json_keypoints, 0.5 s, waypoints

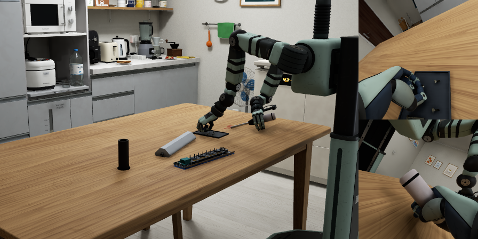R 336 -50 781, -49 32 -81, -24 84 48, 0, tips 12 41 100, 18 42 103, 4 30 97, -10 36 99. L 529 168 766, 18 -22 -96, -64 -77 5, 0, tips 15 -34 90, 17 -45 91, 6 -36 58, -9 -34 52. Base. Camera -757 1889 1326, 63 -75 -23, -76 -65 1
{"right": {"points": [395.2, -88.9, 878.3, 338.3, -58.8, 776.5, 333.5, -42.0, 786.1], "thumb": [12.5, 41.3, 99.6], "index": [17.8, 42.5, 102.7], "middle": [4.2, 29.9, 97.4], "ring": [-10.2, 36.3, 99.3]}, "left": {"points": [507.9, 194.2, 881.4, 522.8, 160.7, 766.7, 535.6, 176.0, 765.6], "thumb": [15.1, -33.5, 89.9], "index": [16.6, -44.5, 91.2], "middle": [5.7, -36.2, 58.1], "ring": [-8.6, -34.0, 52.0]}, "base": [0.0, 0.0, 0.000]}

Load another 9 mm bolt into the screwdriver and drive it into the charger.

{"right": {"points": [395.3, -88.3, 879.8, 338.4, -58.5, 778.0, 333.6, -41.6, 787.6], "thumb": [22.0, 63.8, 86.5], "index": [15.8, 19.2, 87.1], "middle": [4.2, 28.0, 96.2], "ring": [-9.2, 35.2, 99.1]}, "left": {"points": [507.9, 194.2, 895.4, 522.8, 160.7, 780.7, 535.6, 176.0, 779.6], "thumb": [15.2, -37.5, 87.8], "index": [16.5, -40.5, 89.1], "middle": [5.8, -37.3, 53.6], "ring": [-8.6, -35.0, 48.3]}, "base": [0.3, -0.7, 0.000]}
